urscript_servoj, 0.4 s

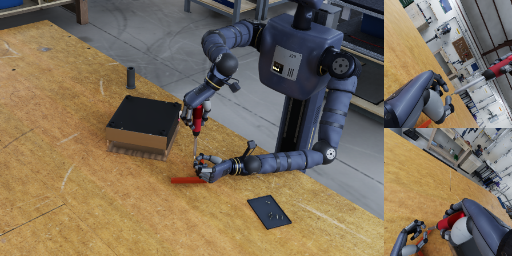R joints 101 -6 -84 43 61 -92 72, 691 23 283, -5 1 -100, 90 -44 -4, 21, tips 15 26 124, 24 63 125, 5 62 125, -10 43 56, -22 42 51. L joints 29 15 -36 77 60 5 63, 692 26 135, 43 -89 17, -90 -43 0, 2, tips 17 -35 106, 18 -60 108, 6 -43 73, -10 -40 64, -21 -39 59. Torso joints 620. Base. Camera 1741 876 1152, -64 -53 -55, -67 74 6
servoj([1.7576, -0.1109, -1.4686, 0.7540, 1.0587, -1.6029, 1.2611]) # right
rq_move(198) # right
set_thumb([0.015, 0.026, 0.124]) # right
set_index([0.024, 0.063, 0.125]) # right
set_middle([0.005, 0.062, 0.125]) # right
set_ring([-0.010, 0.043, 0.056]) # right
set_little([-0.022, 0.042, 0.051]) # right
servoj([0.5039, 0.2537, -0.6203, 1.3416, 1.0463, 0.0838, 1.1032]) # left
rq_move(249) # left
set_thumb([0.017, -0.035, 0.106]) # left
set_index([0.018, -0.060, 0.108]) # left
set_middle([0.006, -0.043, 0.073]) # left
set_ring([-0.010, -0.040, 0.064]) # left
set_little([-0.021, -0.039, 0.059]) # left
set_torso([0.620])
set_base([0.000, 0.000, 0.0000])

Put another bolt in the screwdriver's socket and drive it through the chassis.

servoj([1.7789, 0.0125, -1.4711, 0.8553, 1.0850, -1.6108, 1.2340]) # right
rq_move(239) # right
set_thumb([0.018, 0.048, 0.117]) # right
set_index([0.022, 0.050, 0.120]) # right
set_middle([0.006, 0.056, 0.123]) # right
set_ring([-0.010, 0.042, 0.056]) # right
set_little([-0.021, 0.041, 0.052]) # right
servoj([0.4525, 0.3417, -0.5923, 1.4317, 1.0484, 0.0270, 1.1014]) # left
set_middle([0.006, -0.043, 0.075]) # left
set_ring([-0.010, -0.040, 0.066]) # left
set_little([-0.021, -0.039, 0.060]) # left
set_torso([0.621])
set_base([0.000, 0.000, -0.0002])
